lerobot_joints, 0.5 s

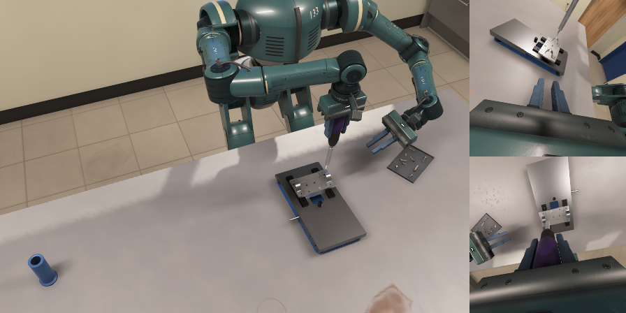R joints 101 17 -85 88 -80 99 -109, 455 -26 281, -1 0 -100, 1 -100 0, 35. L joints 25 54 -35 101 -66 63 -56, 426 157 114, 5 -88 -48, -96 -18 23, 16. Torso joints 367. Base. Camera 1119 -560 1091, -62 23 -75, 35 94 0
{"right_j1.pos": 100.5, "right_j2.pos": 17.1, "right_j3.pos": -84.5, "right_j4.pos": 87.8, "right_j5.pos": -80.0, "right_j6.pos": 98.9, "right_j7.pos": -108.5, "right_grip.pos": 31, "left_j1.pos": 25.2, "left_j2.pos": 54.0, "left_j3.pos": -35.4, "left_j4.pos": 101.3, "left_j5.pos": -66.3, "left_j6.pos": 62.6, "left_j7.pos": -56.0, "left_grip.pos": 15, "t1.pos": 366.6, "forward.pos": 0.0, "left.pos": 0.0, "turn_left.pos": 0.0}

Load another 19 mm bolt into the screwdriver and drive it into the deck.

{"right_j1.pos": 96.6, "right_j2.pos": 25.1, "right_j3.pos": -87.4, "right_j4.pos": 89.7, "right_j5.pos": -83.8, "right_j6.pos": 95.8, "right_j7.pos": -115.3, "right_grip.pos": 0, "left_j1.pos": 37.5, "left_j2.pos": 64.6, "left_j3.pos": -46.6, "left_j4.pos": 108.2, "left_j5.pos": -95.1, "left_j6.pos": 77.7, "left_j7.pos": -10.0, "left_grip.pos": 10, "t1.pos": 368.1, "forward.pos": 0.0, "left.pos": -0.1, "turn_left.pos": 0.0}
